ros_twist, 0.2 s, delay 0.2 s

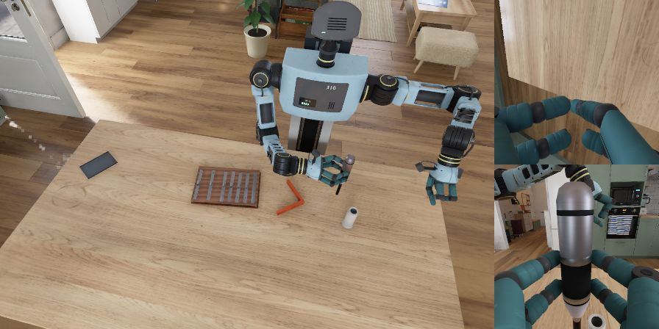R 398 126 274, -3 100 0, 100 3 0, 26, tips 18 -22 130, 19 20 130, -19 20 131, -19 -22 130. L 471 415 286, 47 1 -88, -88 -8 -47, 0, tips 1 0 132, 19 -13 105, -19 -13 106, -19 13 106. Base. Camera 1155 -57 1166, -62 -14 -77, -21 98 -1

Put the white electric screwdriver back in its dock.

right_twist: {linear: {x: 0.073, y: 0.126, z: -0.038}, angular: {x: 0.01, y: -0.02, z: 0.00}}
right_gripper: {position: 0.011}
right_thumb: {thumb_x: 0.000, thumb_y: 0.000, thumb_z: 0.000}
right_index: {index_x: 0.000, index_y: 0.000, index_z: 0.000}
right_middle: {middle_x: 0.000, middle_y: 0.000, middle_z: 0.000}
right_ring: {ring_x: 0.000, ring_y: 0.000, ring_z: 0.000}
left_twist: {linear: {x: 0.000, y: 0.000, z: 0.000}, angular: {x: 0.00, y: 0.00, z: 0.00}}
left_gripper: {position: 0.000}
left_thumb: {thumb_x: 0.000, thumb_y: 0.000, thumb_z: 0.000}
left_index: {index_x: 0.000, index_y: 0.000, index_z: 0.000}
left_middle: {middle_x: 0.000, middle_y: 0.000, middle_z: 0.000}
left_ring: {ring_x: 0.000, ring_y: 0.000, ring_z: 0.000}
cmd_vel: {linear: {x: 0.000, y: 0.000}, angular: {z: 0.00}}
